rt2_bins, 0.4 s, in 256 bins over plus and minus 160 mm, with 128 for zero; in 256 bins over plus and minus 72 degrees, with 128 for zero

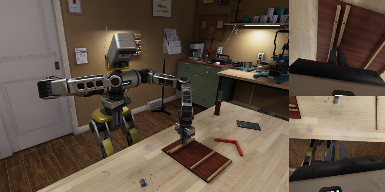R 384 -225 256, 0 0 -100, 27 -96 0, 15. L 516 134 40, 0 0 -100, 100 -2 0, 7. Base. Camera 1043 -615 679, -71 60 -36, 64 77 0

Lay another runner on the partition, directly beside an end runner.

0 128 128 128 128 128 128 220 128 127 118 128 128 128 255 128 128 128
